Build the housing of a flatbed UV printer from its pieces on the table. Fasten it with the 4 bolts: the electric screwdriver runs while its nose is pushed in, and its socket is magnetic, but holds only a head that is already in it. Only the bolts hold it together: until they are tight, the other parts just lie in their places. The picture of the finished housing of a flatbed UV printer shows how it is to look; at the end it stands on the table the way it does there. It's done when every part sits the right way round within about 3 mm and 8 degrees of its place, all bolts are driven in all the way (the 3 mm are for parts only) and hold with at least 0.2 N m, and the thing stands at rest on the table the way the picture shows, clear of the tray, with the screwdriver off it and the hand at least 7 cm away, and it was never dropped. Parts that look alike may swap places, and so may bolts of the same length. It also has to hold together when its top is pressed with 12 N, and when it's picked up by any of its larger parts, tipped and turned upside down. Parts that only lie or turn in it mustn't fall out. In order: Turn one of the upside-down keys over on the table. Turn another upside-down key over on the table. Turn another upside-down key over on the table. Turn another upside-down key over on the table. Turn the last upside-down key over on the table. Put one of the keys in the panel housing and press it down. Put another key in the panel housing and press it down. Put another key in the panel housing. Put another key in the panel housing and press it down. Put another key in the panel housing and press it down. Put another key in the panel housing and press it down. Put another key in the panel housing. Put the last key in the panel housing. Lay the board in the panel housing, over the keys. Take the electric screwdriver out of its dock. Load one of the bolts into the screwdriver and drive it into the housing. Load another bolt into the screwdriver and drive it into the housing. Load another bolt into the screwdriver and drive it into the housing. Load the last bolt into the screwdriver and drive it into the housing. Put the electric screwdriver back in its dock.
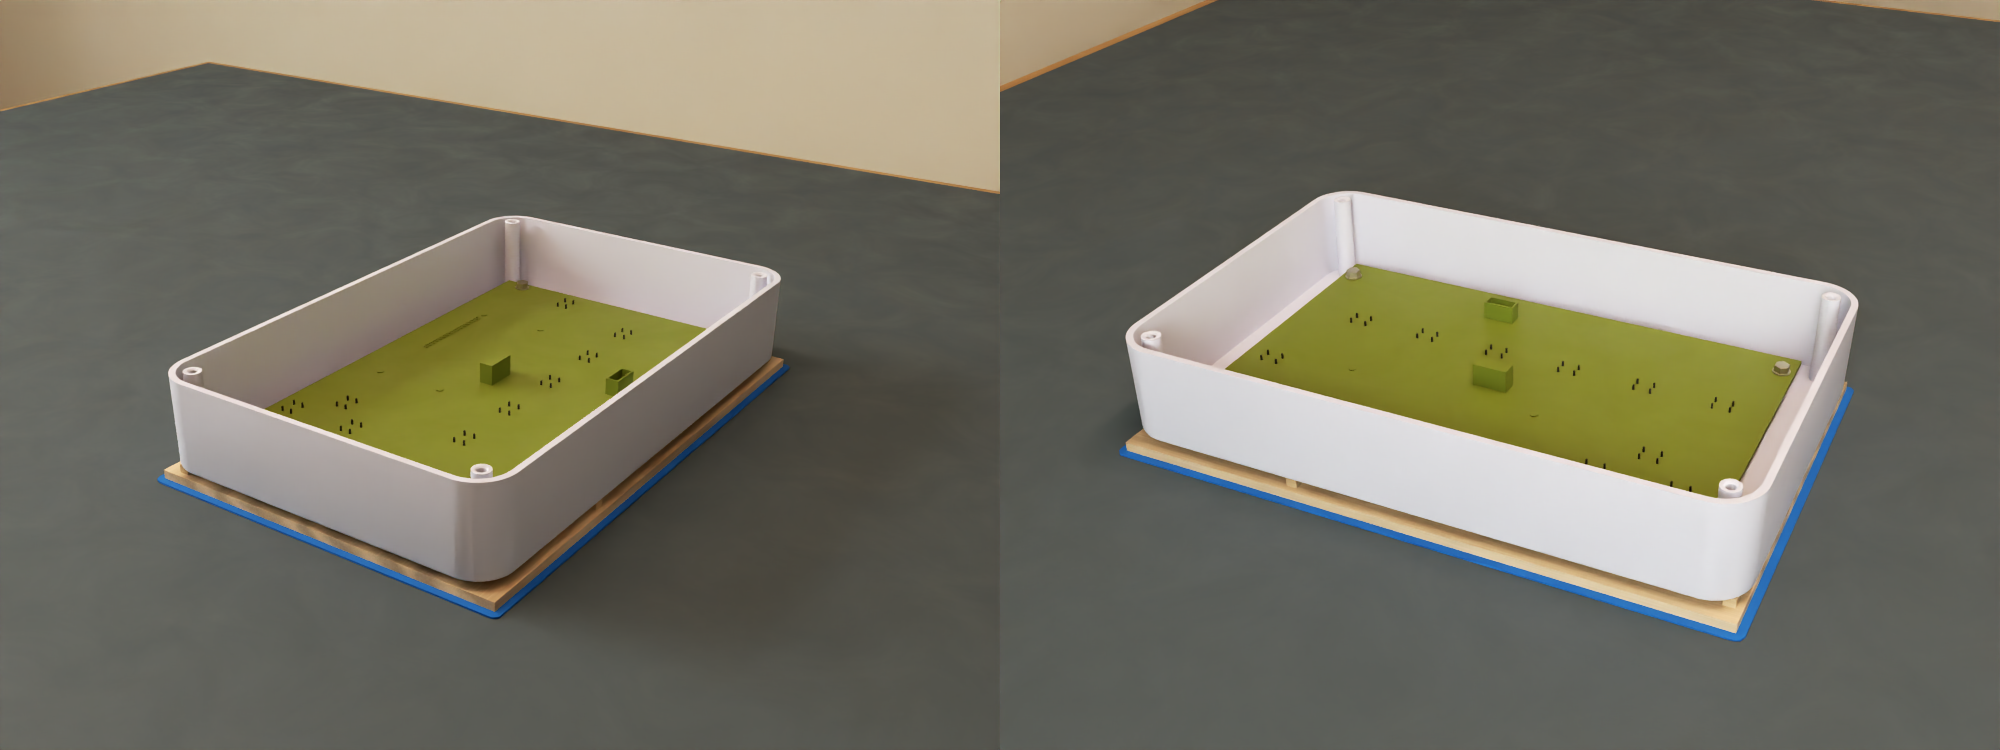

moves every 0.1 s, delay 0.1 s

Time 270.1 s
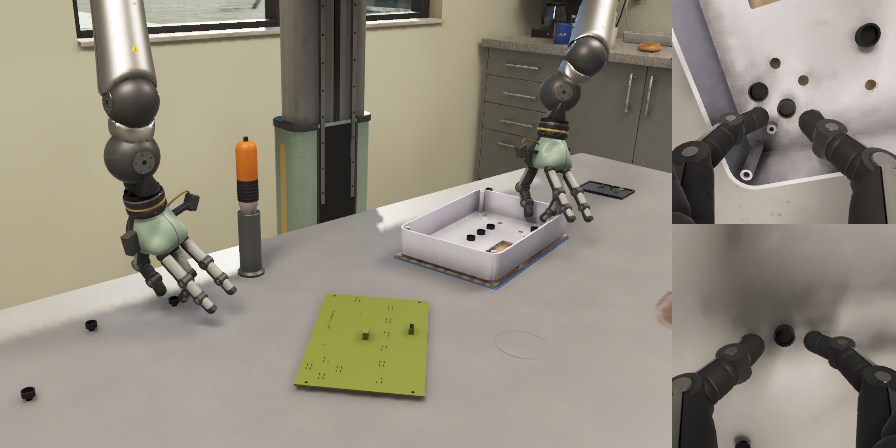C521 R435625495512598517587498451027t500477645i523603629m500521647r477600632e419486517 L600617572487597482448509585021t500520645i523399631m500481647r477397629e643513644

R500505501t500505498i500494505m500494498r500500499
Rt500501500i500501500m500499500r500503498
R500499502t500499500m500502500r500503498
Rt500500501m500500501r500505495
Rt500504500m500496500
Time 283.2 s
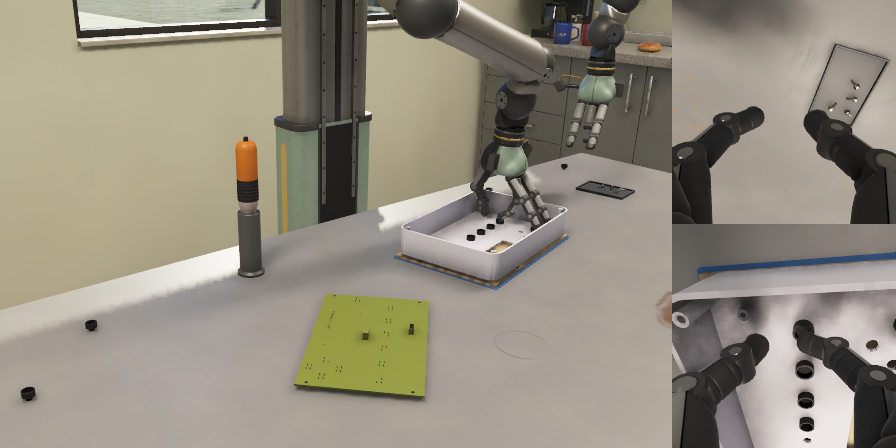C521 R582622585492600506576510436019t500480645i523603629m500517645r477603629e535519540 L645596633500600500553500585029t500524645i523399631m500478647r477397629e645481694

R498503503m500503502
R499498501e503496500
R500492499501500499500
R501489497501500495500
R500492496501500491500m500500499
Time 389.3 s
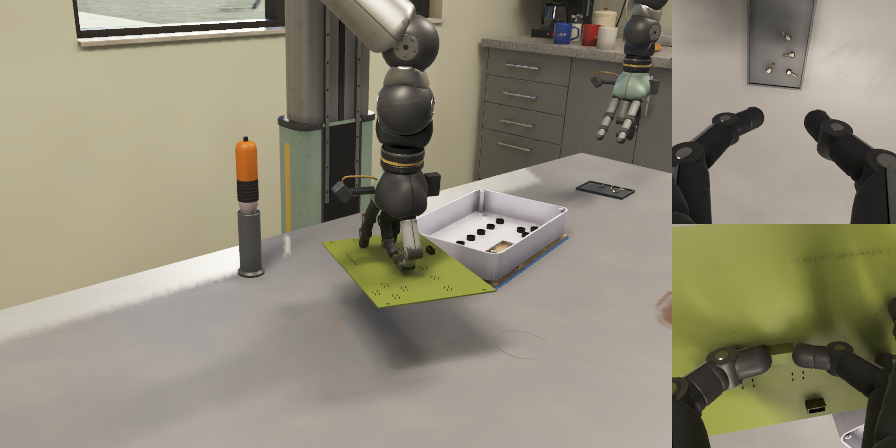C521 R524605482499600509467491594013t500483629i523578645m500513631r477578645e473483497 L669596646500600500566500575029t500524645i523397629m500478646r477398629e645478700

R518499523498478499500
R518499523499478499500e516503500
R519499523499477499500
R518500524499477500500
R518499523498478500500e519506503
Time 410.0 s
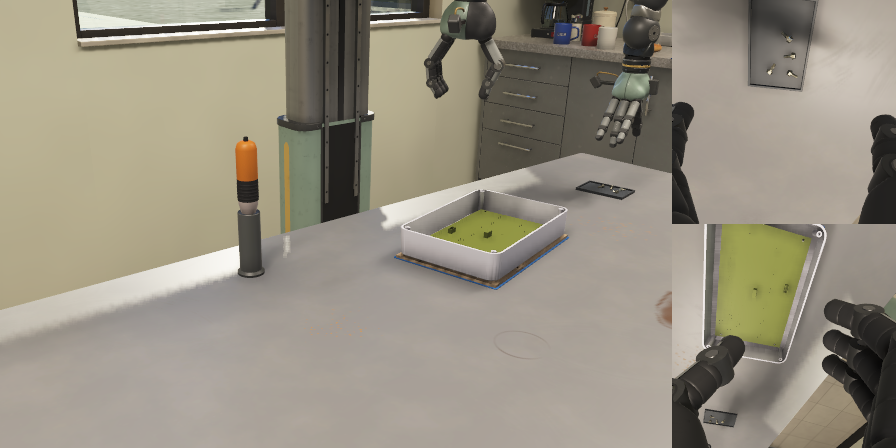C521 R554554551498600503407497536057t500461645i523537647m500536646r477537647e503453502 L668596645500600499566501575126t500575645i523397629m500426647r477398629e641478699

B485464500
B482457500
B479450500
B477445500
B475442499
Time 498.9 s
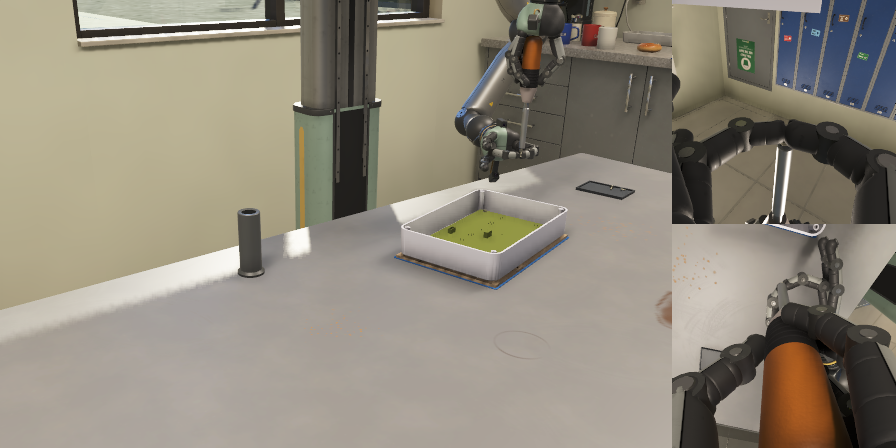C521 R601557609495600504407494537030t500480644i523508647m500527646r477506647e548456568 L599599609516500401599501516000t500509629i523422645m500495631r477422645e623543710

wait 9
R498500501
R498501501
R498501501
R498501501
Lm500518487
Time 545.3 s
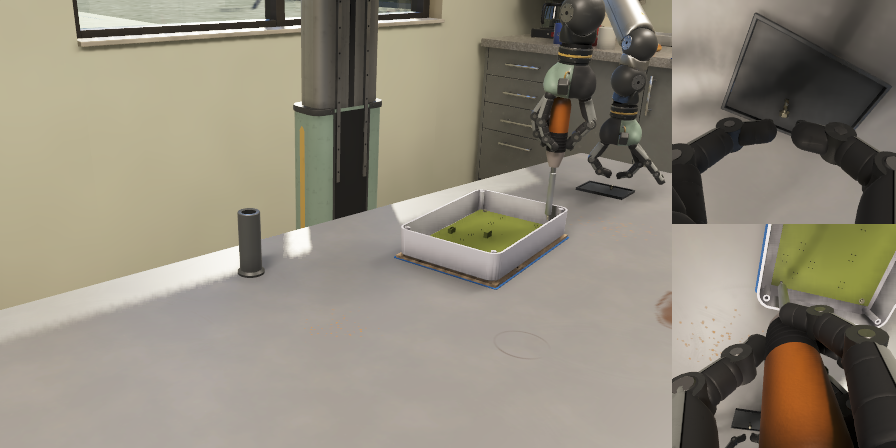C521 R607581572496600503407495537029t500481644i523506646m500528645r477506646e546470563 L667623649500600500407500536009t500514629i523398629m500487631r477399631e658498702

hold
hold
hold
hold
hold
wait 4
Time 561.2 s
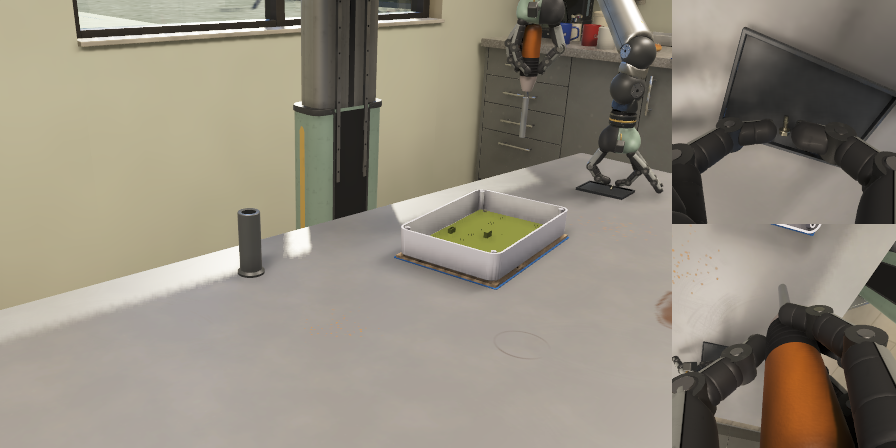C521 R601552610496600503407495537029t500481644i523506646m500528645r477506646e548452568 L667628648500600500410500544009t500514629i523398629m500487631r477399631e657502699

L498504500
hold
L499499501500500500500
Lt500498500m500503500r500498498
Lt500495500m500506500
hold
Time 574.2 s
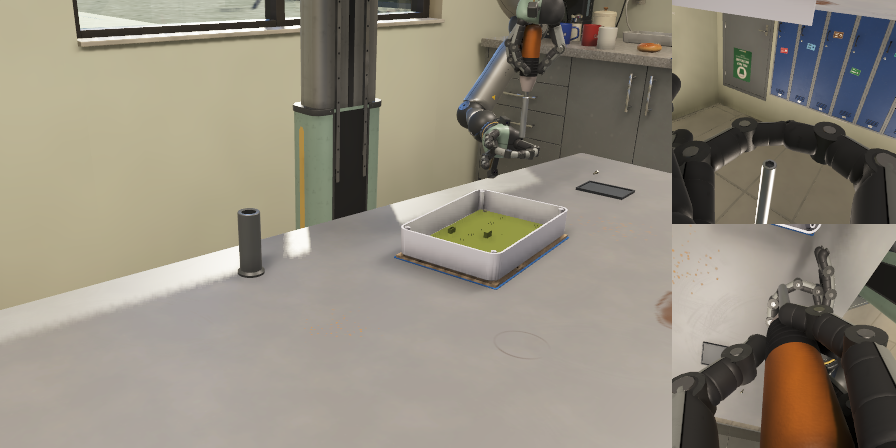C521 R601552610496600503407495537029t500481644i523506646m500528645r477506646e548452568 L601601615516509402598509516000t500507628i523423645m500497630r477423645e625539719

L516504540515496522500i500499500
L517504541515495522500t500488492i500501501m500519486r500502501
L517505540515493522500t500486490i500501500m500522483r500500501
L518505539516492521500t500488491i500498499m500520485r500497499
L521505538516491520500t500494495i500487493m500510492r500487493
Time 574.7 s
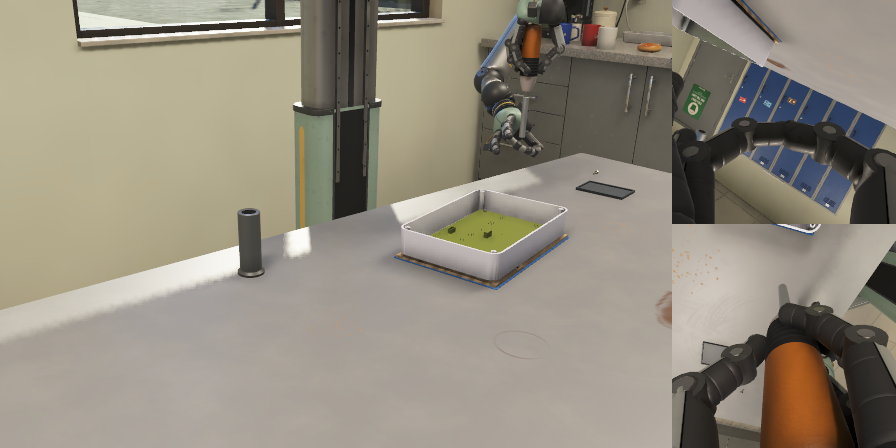C521 R601552610496600503407495537029t500481644i523506646m500528645r477506646e548452568 L611604637514541410585541532000t500507628i523424646m500497630r477424646e638520735

L523506535516489519500t500500499i500477486m500499499r500483491
L525506533516488519500t500504501i500482489m500493501r500479487
L527506531516487518500t500503501i500487491m500495501r500485490
L529506529516486517500t500503501i500493495m500496501
L530506528517485516500t500503500i500494496m500497500r500496496
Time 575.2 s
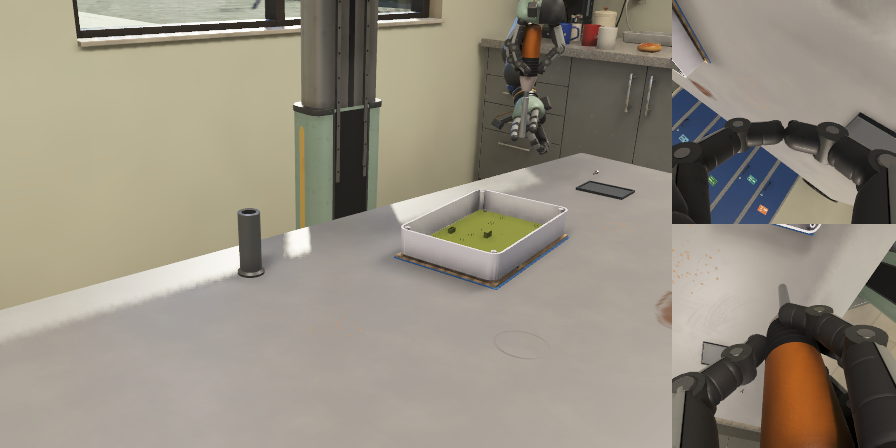C521 R601552610496600503407495537029t500481644i523506646m500528645r477506646e548452568 L625608656511571430557553562000t500510629i523403634m500492630r477402633e645498744

L532505526517484515500t500502500m500498500r500496496
L534505524517483513500t500502500
L537506522518482512500m500499500r500497498
L538506521518481511500
L538506520518481510500r500496497
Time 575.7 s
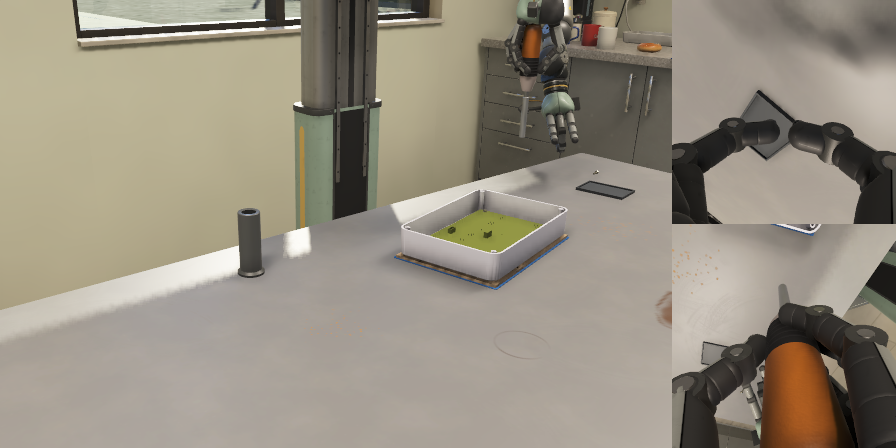C521 R601552610496600503407495537029t500481644i523506646m500528645r477506646e548452568 L646613672506592462516537592006t500513629i523399630m500489631r477400631e648485745

L538506519518481509500t500501500m500499500r500498498
L539506519519480507500e510512479
L534508517517482506500r500499499
L527510513513486504500
L516514509509491502500
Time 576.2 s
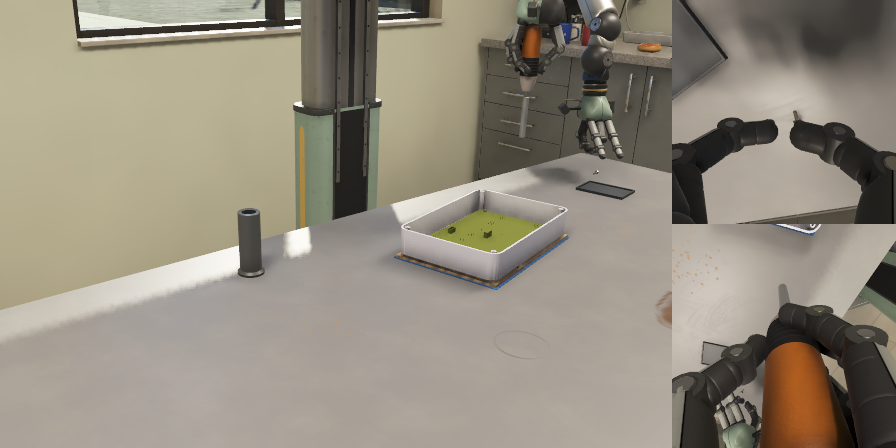C521 R601552610496600503407495537029t500481644i523506646m500528645r477506646e548452568 L665617682501600491482509598007t500513629i523399630m500488631r477399631e651489738

L505516503505496500500
L499513500
hold
L498501500
hold
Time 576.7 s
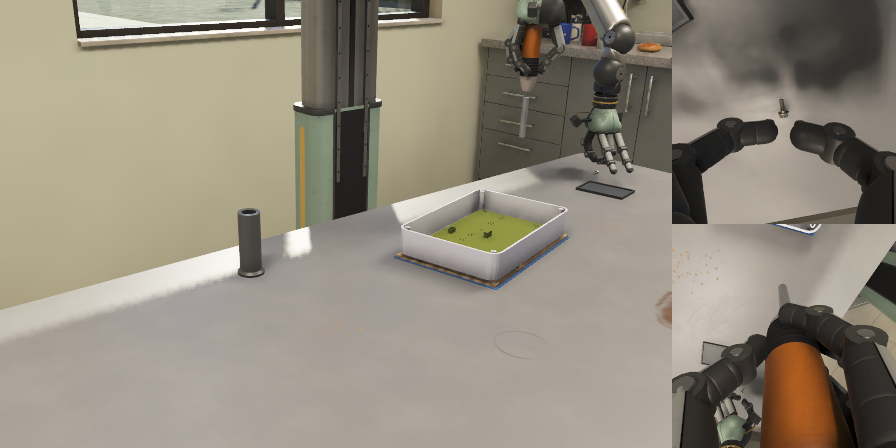C521 R601552610496600503407495537029t500481644i523506646m500528645r477506646e548452568 L669623684500600500473500596007t500513629i523399630m500488631r477399630e652495732

hold
hold
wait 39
L498501500500496500500
L498505499500491500500
L498508499500487500500
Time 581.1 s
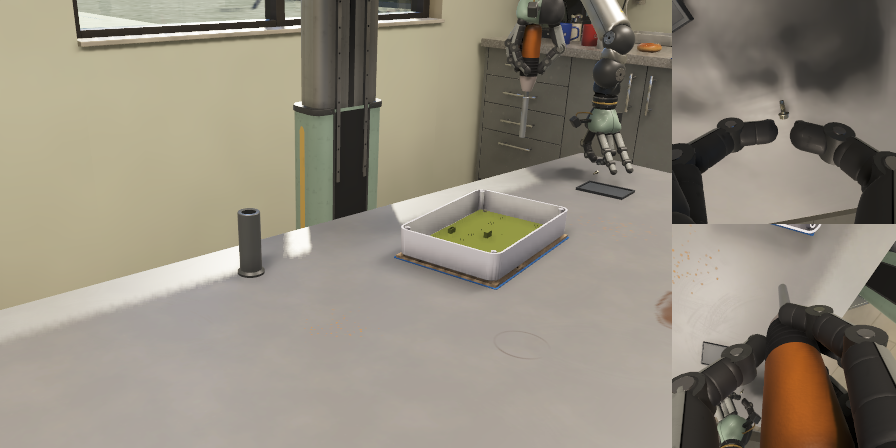C521 R601552610496600503407495537029t500481644i523506646m500528645r477506646e548452568 L669624684500600500469500595007t500513629i523399630m500488631r477399630e652496731

L498509499500485500500
L498508499499488500500
L498507500500493500500
L498506500
L499506500
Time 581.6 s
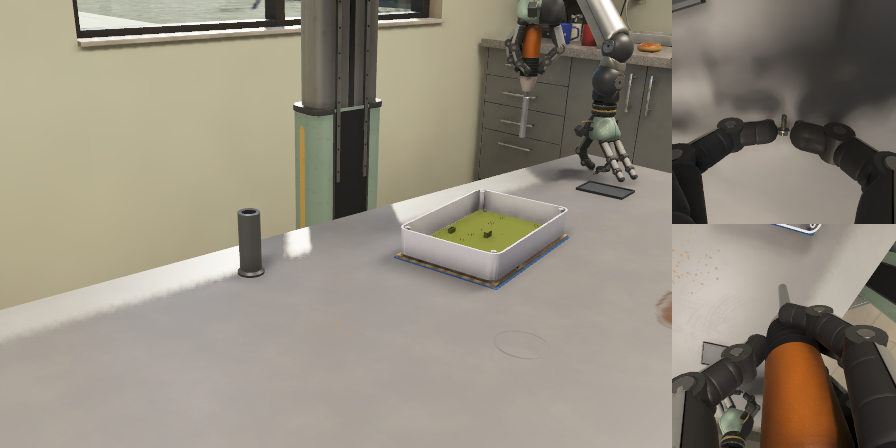C521 R601552610496600503407495537029t500481644i523506646m500528645r477506646e548452568 L669630683499600500451500587007t500513629i523399630m500488631r477399630e652500729

L499504500
hold
hold
Lt500499500m500501500r500499499
Lt500495500m500505500
hold
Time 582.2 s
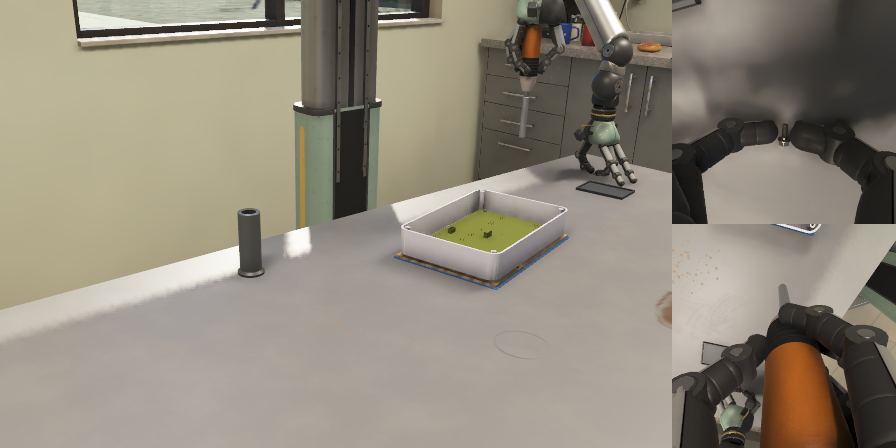C521 R601552610496600503407495537029t500481644i523506646m500528645r477506646e548452568 L669631683500600500451500587007t500513629i523399630m500489630r477399630e652501729

Lm500505500
Lt500496500m500504500
Lt500501500m500501500
L499498500t500499498i500501501m500504497r500501500
L499497500i500504504r500504503
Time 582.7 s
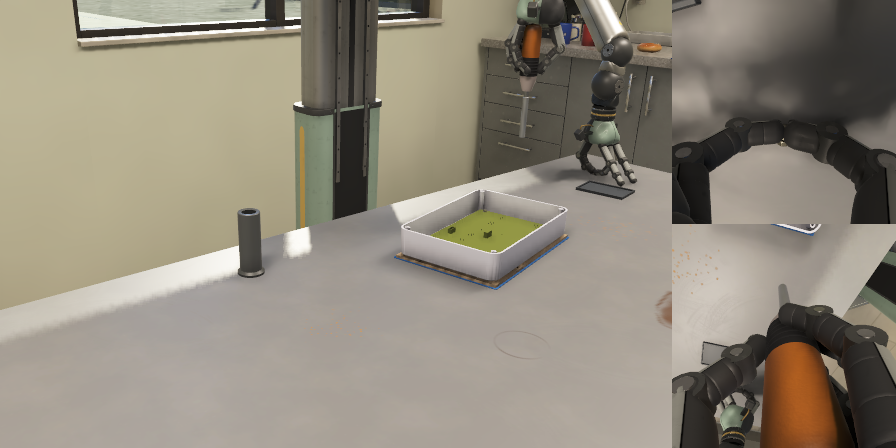C521 R601552610496600503407495537029t500481644i523506646m500528645r477506646e548452568 L669631683500600500451500587000t500509629i523399630m500493631r477399631e652501729

L499497500t500497498i500507505m500505497r500506505
L498495500i500507505r500505504
L498493501i500506505m500504498r500504503
L499489501i500507504r500503502
L499486500i500507504
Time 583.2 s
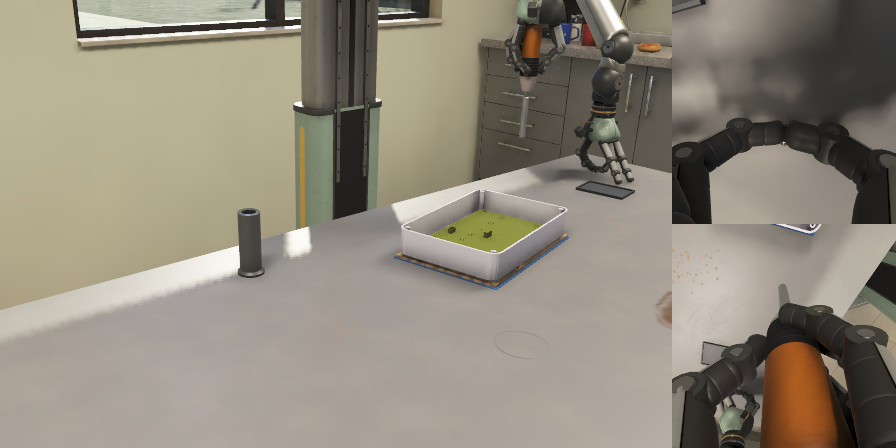C521 R601552610496600503407495537029t500481644i523506646m500528645r477506646e548452568 L669629684500600500451500587000t500509628i523407637m500494630r477408638e652500729

L499490499
Li500506503
Li500505503r500497498
Lr500497498
hold
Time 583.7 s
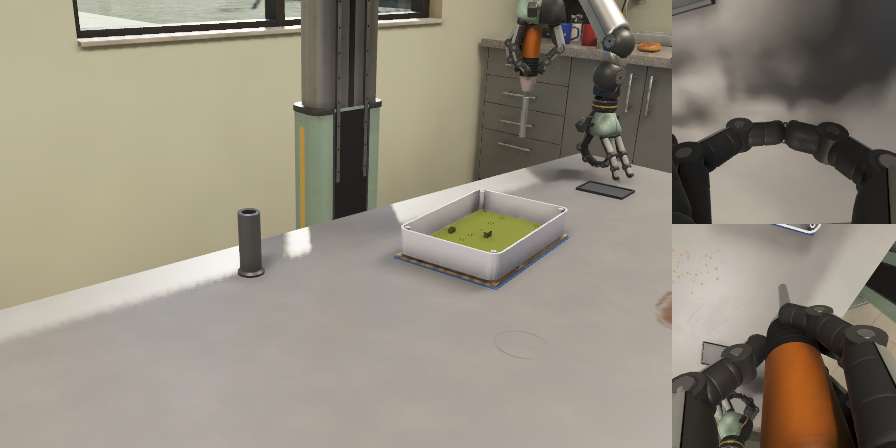C521 R601552610496600503407495537029t500481644i523506646m500528645r477506646e548452568 L669626683500600500451500587000t500509628i523417642m500494630r477410640e652498731

hold
hold
hold
hold
hold
hold
hold
hold
hold
hold
hold
Ri500489494
hold
hold
Ri500489495
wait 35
Ri500490495
hold
hold
hold
hold
hold
hold
hold
hold
hold
L498495500t500495497i500499499m500507496r500499499
L498486500t500491495i500498499m500513492r500498499
L496478499498501499500t500488492i500500501m500518488r500499499
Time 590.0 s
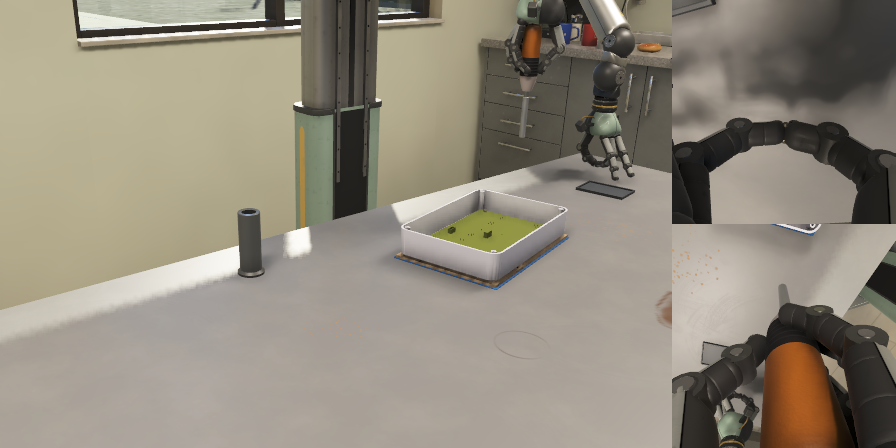C521 R601552610496600503407495537029t500481644i523506646m500528645r477506646e548452568 L669625683500600500451500587000t500509628i523418643m500494630r477409639e652497731

L486476495494507498500i500502501r500500499
L475481490489514497500i500504502m500519487r500502501
L468487485486518496500i500502501r500505503
L463491483484520495500i500503501r500507504
L461492482483521493500
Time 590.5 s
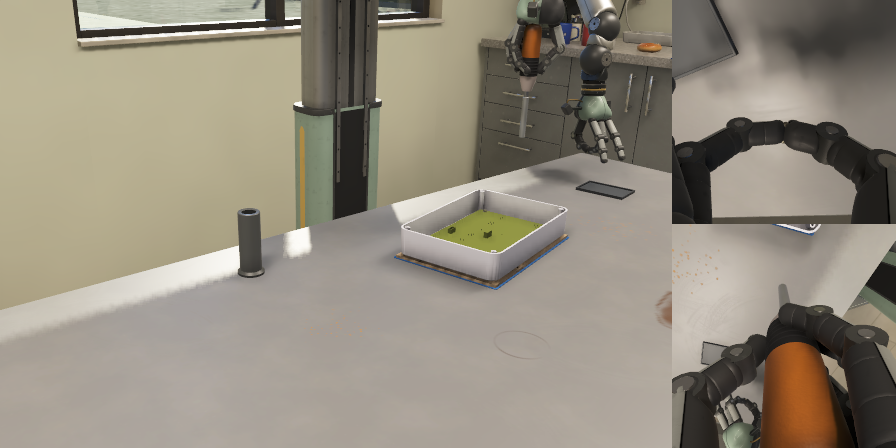C521 R601551610496600503407495537029t500481644i523506646m500528645r477506646e548452568 L658615677503598482472518594000t500509629i523419644m500494631r477412640e649487742

L462492482483520491500r500505503
L462493481484520490500r500504502
L464494481484520489500
L465494480483519487500
L466493480484518486500r500502501
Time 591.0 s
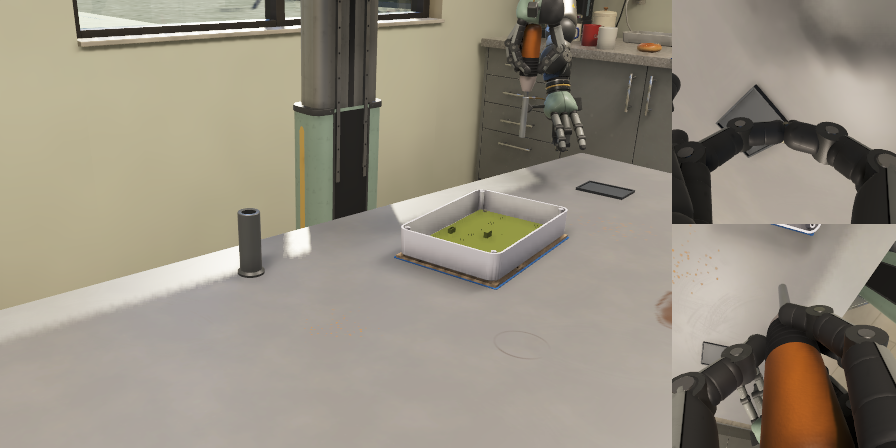C521 R601552610496600503407495537029t500481644i523506646m500528645r477506646e548452568 L638611666507588452513547587000t500509629i523422645m500494631r477420644e647488746

L467494478484517485500e498522494
L469494475484516484500
L472493473485516482500r500501500
L472493473485515481500
L474493471485513480500r500501500
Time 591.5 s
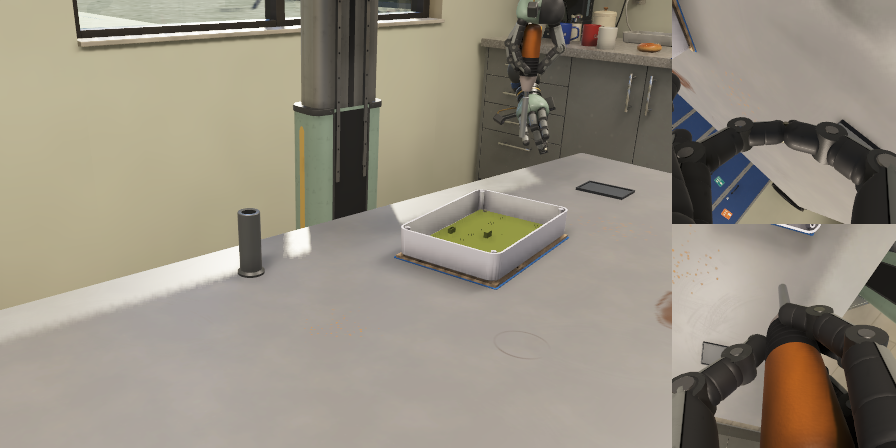C521 R601552610496600503407495537029t500481644i523506646m500528645r477506646e548452568 L622607653510567427553558561000t500509629i523422645m500494631r477422645e644502742

L476494469485512480500
L478494467486511479500
L479494466486510478500
L480494464485509478500e484538476
L482494464486507478500
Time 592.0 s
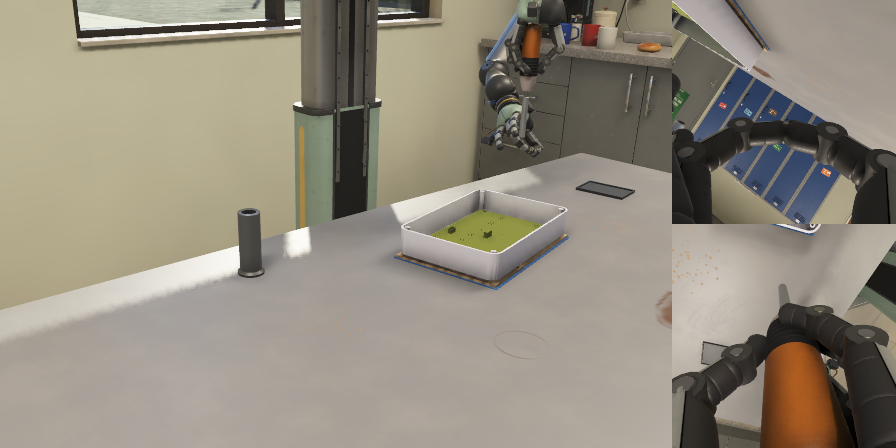C521 R601552610496600503407495537029t500481644i523506646m500528645r477506646e548452568 L610604634514539409584544531000t500509629i523422645m500494631r477423645e636523732

L483494463486505477500
L483495464487504477500
L483494466487503478500
L485494470489502481500
L489496478492501486500
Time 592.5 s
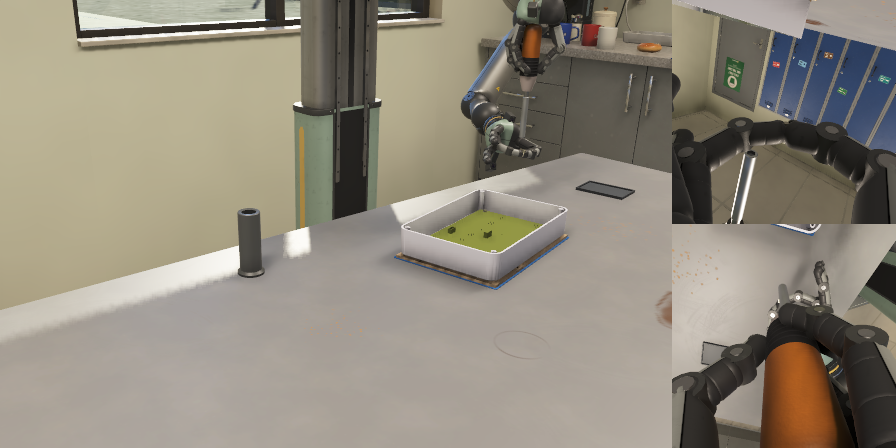C521 R601552610496600503407495537029t500481644i523506646m500528645r477506646e548452568 L602601616515511402598514517000t500509629i523422645m500494631r477423645e626538721

L493497486495500491500
R499498501 L496499494497500495500
L498499499
hold
hold
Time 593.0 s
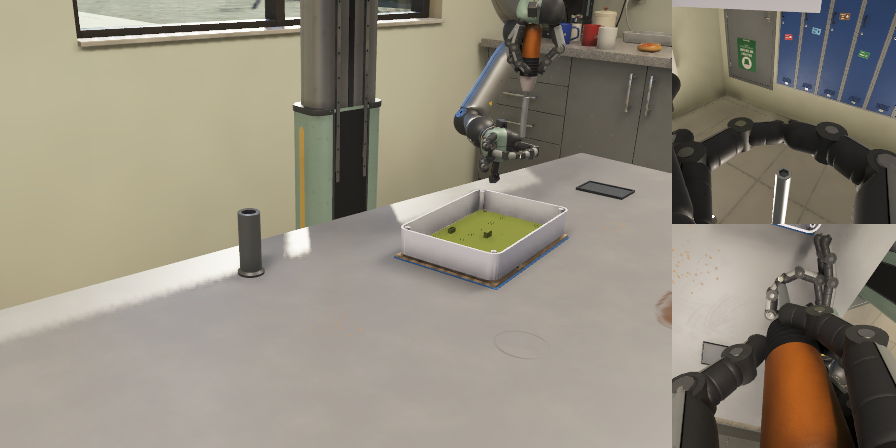C521 R601552610496600503407495537029t500481644i523506646m500528645r477506646e548452569 L599599609515500401599500515000t500509629i523422645m500494631r477423645e620544715

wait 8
Ri500490496
hold
hold
Ri500490495
hold
hold
hold
hold
hold
hold
hold
R498503499
R497511497
R497513497
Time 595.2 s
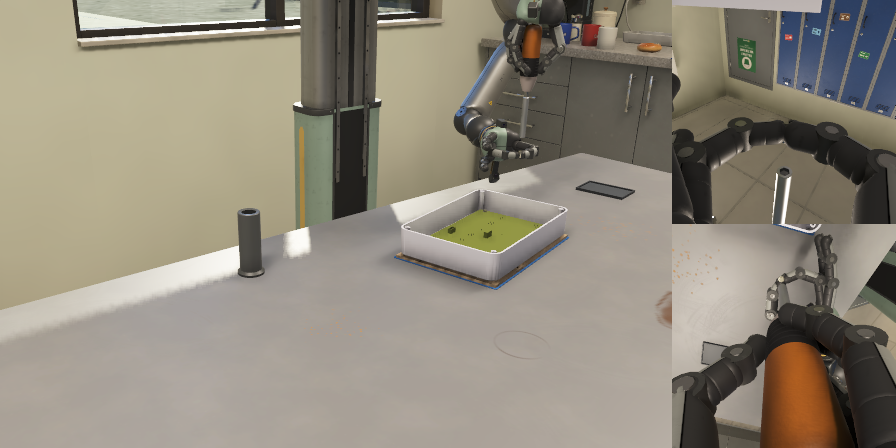C521 R601552610496600503407495536029t500481644i523506646m500528645r477506646e548453568 L599599609515500401599500515000t500509629i523422645m500494631r477423645e620543715

R498511498
R498506499
hold
hold
hold
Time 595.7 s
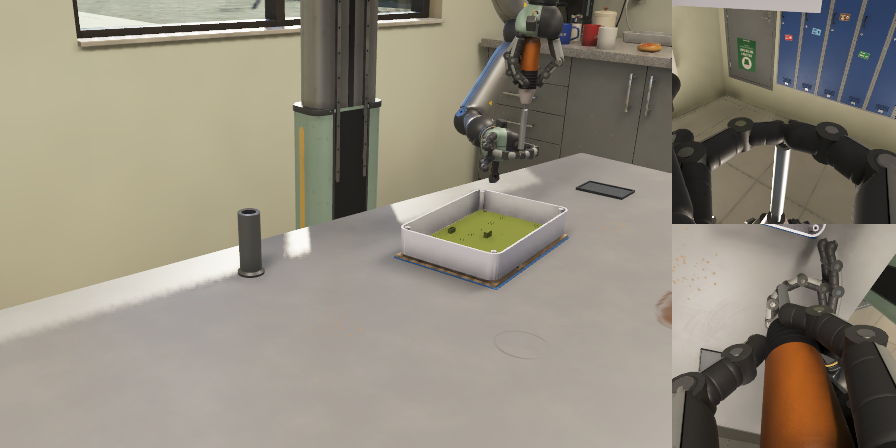C521 R600558609496600503407495537029t500481644i523506646m500528645r477506646e548456568 L599599609515500401599500515000t500509629i523422645m500494631r477423645e620543715

R499498500
hold
hold
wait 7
R498499501
R498500501
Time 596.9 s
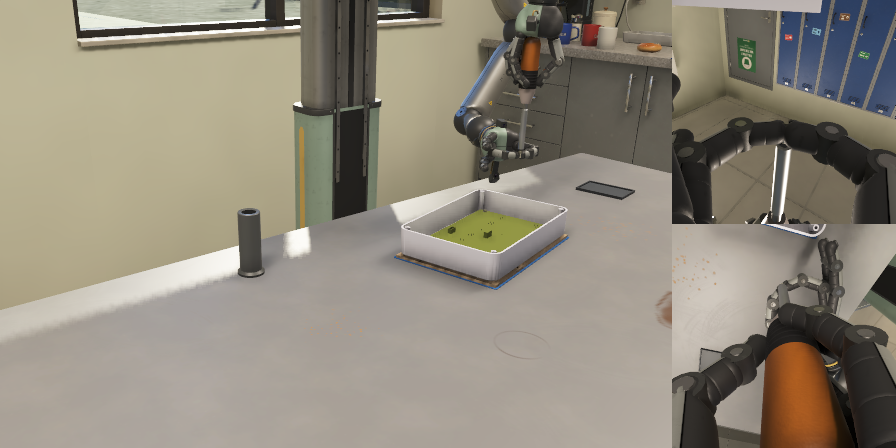C521 R600558609496600503407495537029t500481644i523506646m500528645r477506646e548456568 L599599609515500401599500515000t500509629i523422645m500494631r477423645e620543715

R499501501
R499502500
hold
R498500500
hold
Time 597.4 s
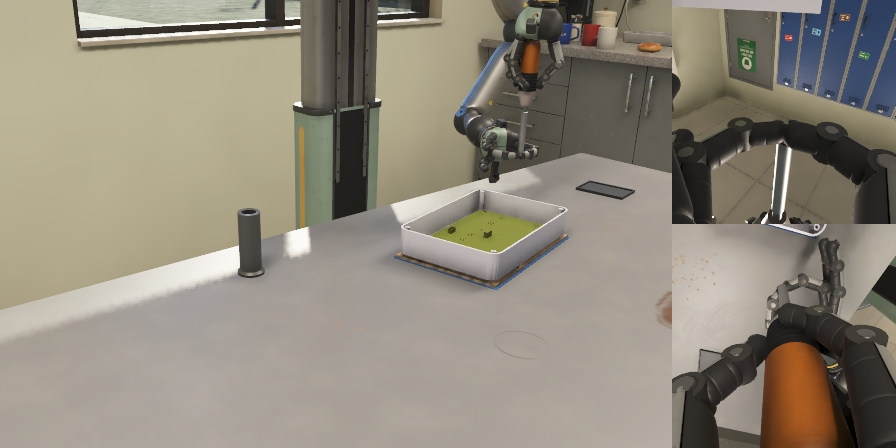C521 R601559609496600503407495537029t500481644i523506646m500528645r477506646e549457568 L599600609515500401599500515000t500509629i523422645m500494631r477423645e620544715

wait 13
L499498499
L500499500
L500499501
L498499502
L496499502
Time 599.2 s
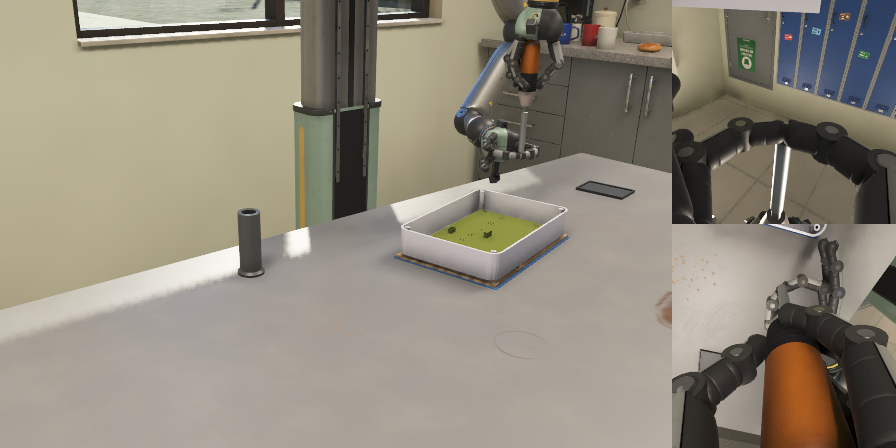C521 R601559609496600503407495536029t500481644i523506646m500528645r477506646e549457568 L599600610515500401599500515000t500509629i523422645m500494631r477423645e620544715

L496499500
L497499498500501500500
L499499498501504500500e510496496
L501499500501509500500
L502498501500514500500
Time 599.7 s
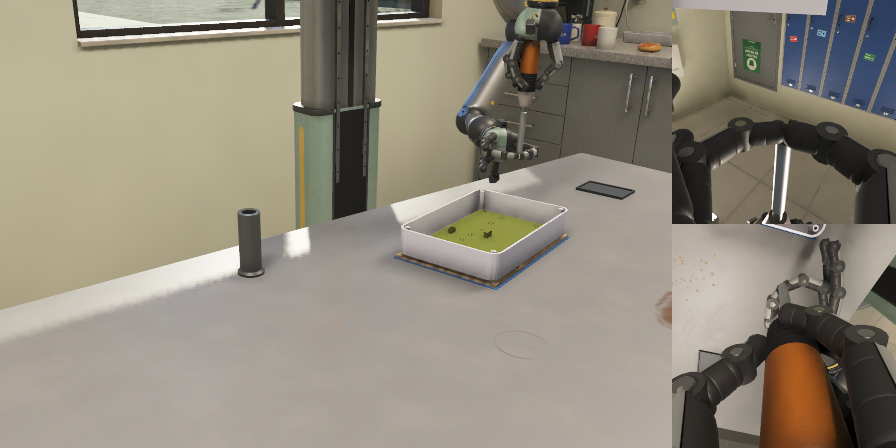C521 R600559609495600503407495537029t500481644i523506646m500528645r477506646e549457568 L598600609508501400600500508000t500509629i523422645m500494631r477423645e624542714

R499498501 L502498502500517500500
L501499502500519500500
L499499502500519500500
L498500501500519500500
L499500499500519500500
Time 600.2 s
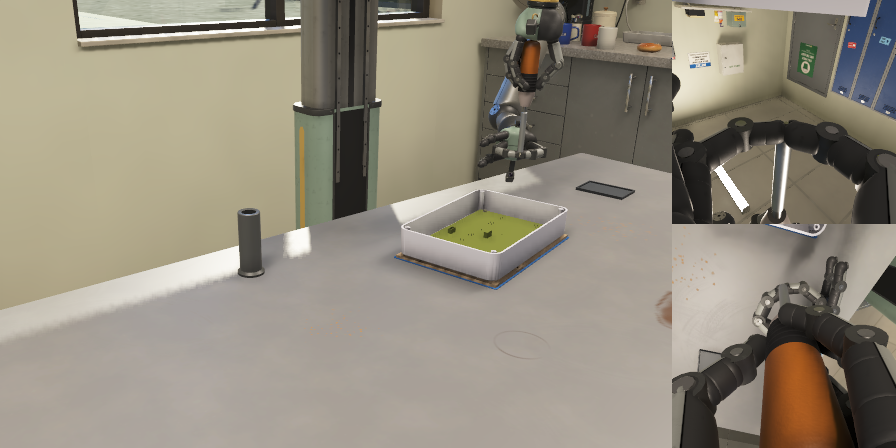C521 R601559609495600503407495537029t500481644i523506646m500528645r477506646e549457568 L598599610478500402598501478000t500509629i523422645m500494631r477423645e633535713

L500500499500519499500m500518486
L501500500500519499500
L500500500500519500500
L500500500500519500500
L500499499500519500500
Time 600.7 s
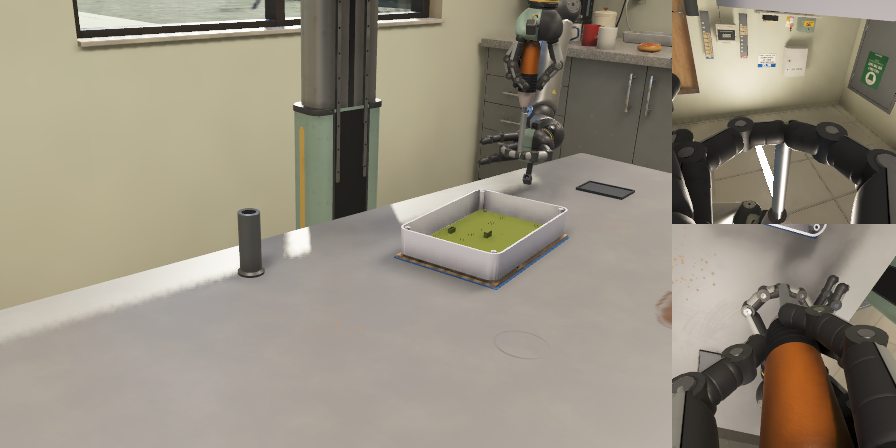C521 R601560609495600503407495537029t500481644i523506646m500528645r477506646e549457568 L598599610443499418582500443000t500509629i523422645m500494631r477423645e641528705

L499499499500519500500
L499500499500519499500
L499500499500518499500
L499499500500515500500
L499499500500511500500
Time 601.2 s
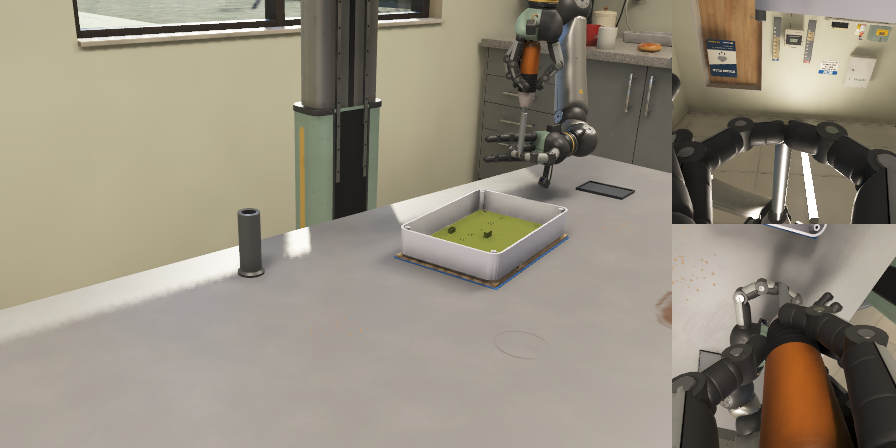C521 R601560609495600503407495537029t500481644i523506646m500528645r477506646e549457568 L598599610420500439561500420000t500509629i523422645m500494631r477423645e643527695

L498499500500503500500
Ri500491496 L498499500500495499500
L497500501500491499500
L498499501500491500500
L498499500500494500500
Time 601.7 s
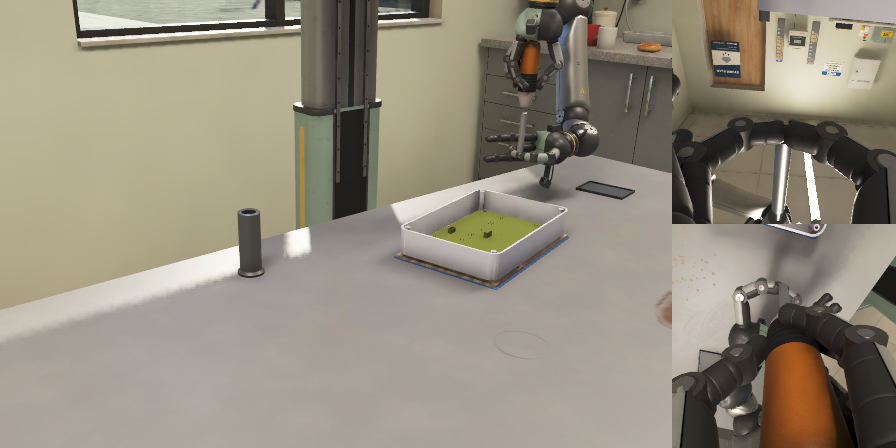C521 R600559609495600503407495537029t500481644i523506646m500528645r477506646e549457568 L598599610423500436564500423000t500509629i523422645m500494631r477423645e643527696

hold
hold
hold
hold
hold
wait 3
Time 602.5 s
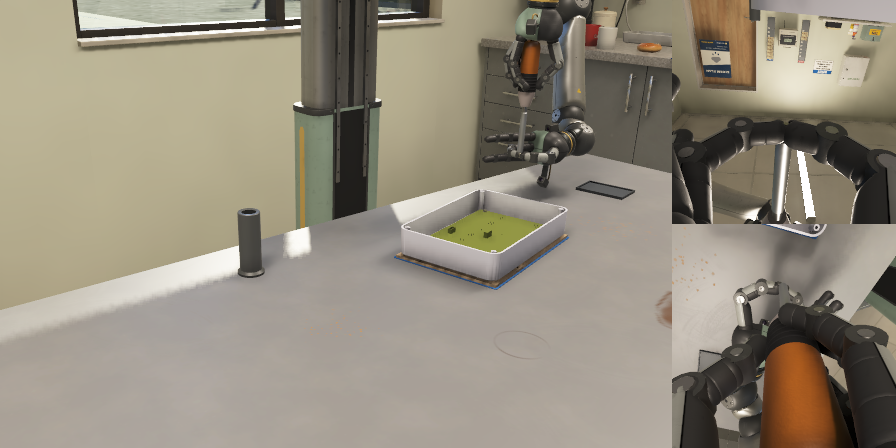C521 R601559609495600503407495537029t500481644i523506646m500528645r477506646e549457568 L598599610424500435565500424000t500509629i523422645m500494631r477423645e643527696

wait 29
Lt500489492
hold
hold
hold
hold
L499500500t500492495m500513491
Lt500498499m500504498
L498500501t500501500m500499500
hold
Lt500501500m500499500
Lt500502500m500498500
Lt500504500m500496500
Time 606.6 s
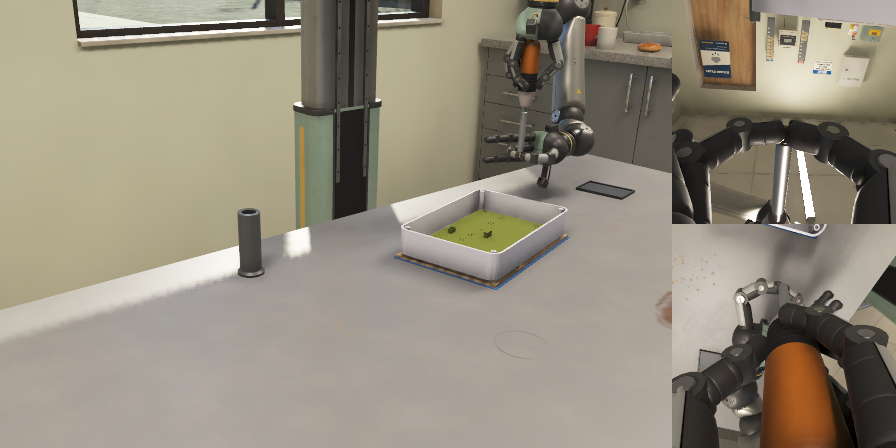C521 R601559609495600503407495537029t500481644i523506646m500528645r477506646e549457568 L598600610424500435565500424000t500510629i523422645m500494631r477423645e643527696

Lt500505500i500491495m500494500r500491495
Li500486492r500486492
Lt500502500i500486492r500486492
Li500488492r500488492
Li500491493r500490493
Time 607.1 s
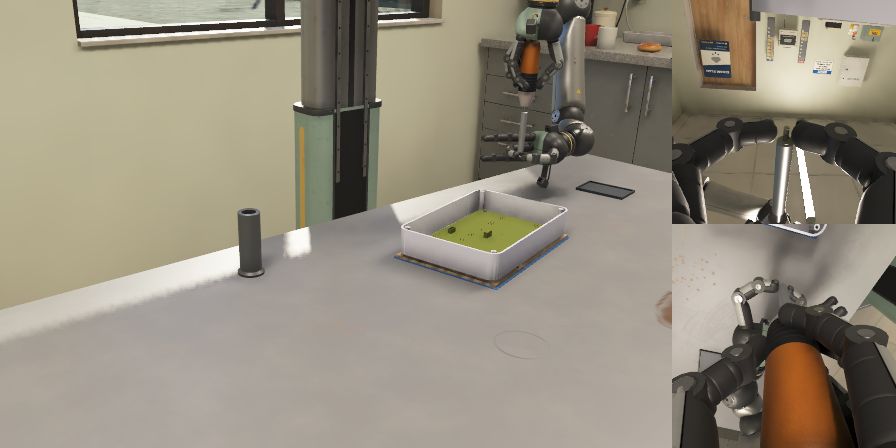C521 R601559609496600503407495537029t500481644i523506646m500528645r477506646e549457568 L598600610424500435565500424009t500514629i523407637m500488631r477408637e643527696

R498496500 Li500492494r500492494
R498487500
R496479498 Lr500496497
R488480489 Li500497498r500497497
R479487479e480488483 L500499502
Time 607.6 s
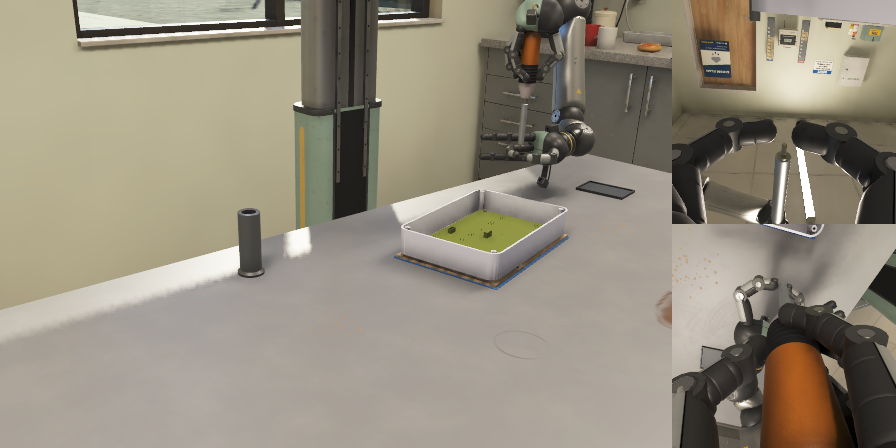C521 R599553607496600503407495537029t500481644i523506646m500528645r477506646e546453566 L598600610424500435565500424009t500515629i523398630m500487631r477399630e643527696

R471497469 L506499507i500499499e499501500
R467505464 L513498512501500499500r500499500
R464509462 L516497517504500495500r500500501
R464510462 L516495520508500490500t500502500m500498500r500500501
R464509463 L516492522513500485500e534444511
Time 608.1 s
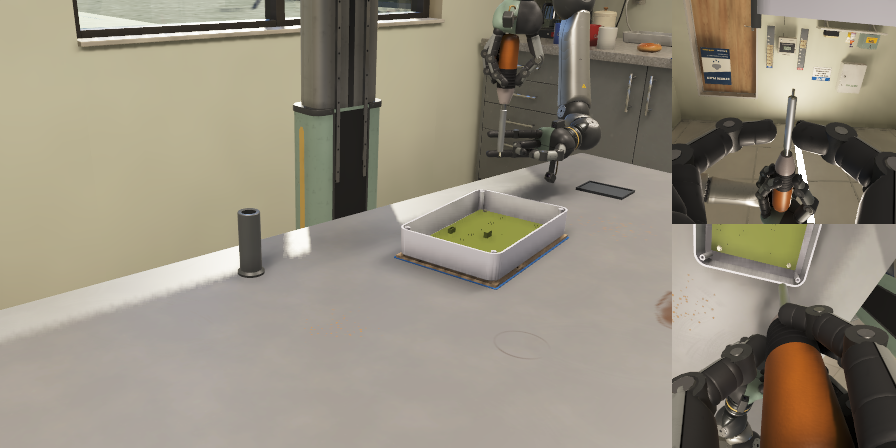C521 R581556588496600503407495537029t500481644i523506646m500528645r477506646e527453551 L605599617425510435565500424010t500515629i523398629m500487631r477397629e649518699

R464507464r500492497 L516491524517500482500e532437517
R464507463 L515490525518501480500t500502500m500498500r500499499e523439523
R463507463 L513489524518501479500e514448526
R463507463 L512489523518501479500t500503500m500497500e507458528
R463508462 L513490524519501480500t500501500m500499500e502469528
